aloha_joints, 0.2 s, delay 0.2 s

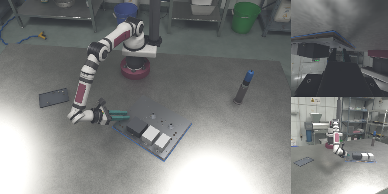R joints 21 75 65 -6 118 -16, 358 1 34, -45 76 -47, -86 -51 0, 19. Camera 1034 167 965, -65 -7 -76, -10 99 0
[0.374, 1.301, 1.129, -0.110, 2.058, -0.274, 0.24]

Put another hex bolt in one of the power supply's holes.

[0.371, 1.306, 1.140, -0.096, 2.035, -0.268, 0.24]
